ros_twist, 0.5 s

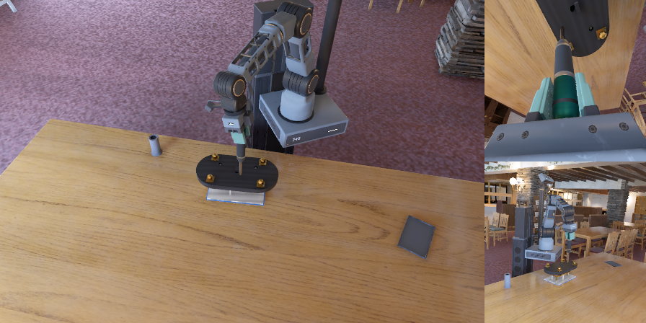R 338 -348 324, 12 16 -98, -77 63 1, 30. Base. Camera 1112 -624 1088, -64 23 -73, 33 94 1

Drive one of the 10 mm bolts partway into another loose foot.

twist: {linear: {x: 0.048, y: 0.094, z: -0.013}, angular: {x: 0.00, y: -0.01, z: 0.61}}
gripper: {position: 0.000}
cmd_vel: {linear: {x: 0.000, y: 0.000}, angular: {z: 0.000}}
